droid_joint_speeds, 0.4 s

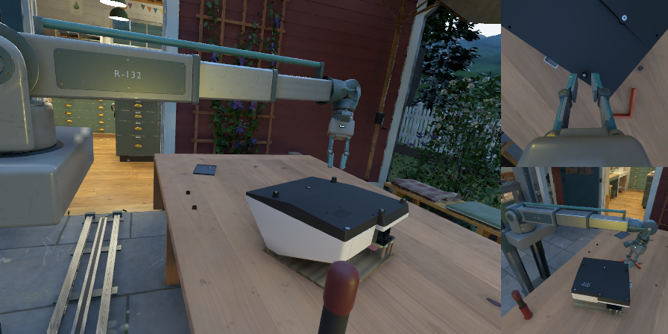R joints -15 91 190 191 -16 -106 -48, 820 143 960, -18 -33 -93, -87 49 0, 24. Torso joints 668. Base. Camera 261 -583 1163, 35 90 -26, 94 -33 10

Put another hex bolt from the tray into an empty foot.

[-0.01, 0.03, 0.000, 0.000, 0.03, -0.04, 0.10, 0.89, 0.000, 0.000, 0.000, 0.000]
